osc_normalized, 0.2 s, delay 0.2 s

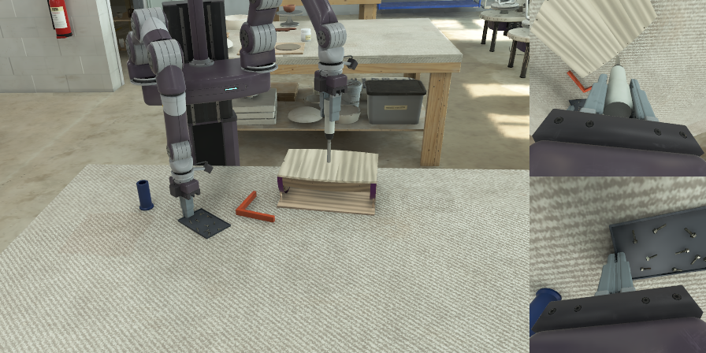R 352 -130 16, 0 0 -100, 86 52 0, 3. L 455 307 329, 0 -1 -100, 97 26 0, 35. Base. Camera 1728 -164 841, -87 18 -46, 23 97 -4

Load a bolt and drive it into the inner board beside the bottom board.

[0.000, -0.003, 0.000, 0.000, 0.000, 0.000, 0.62, 0.000, 0.000, 0.000, 0.000, 0.000, 0.000, 0.48, 0.000, 0.000, 0.000]
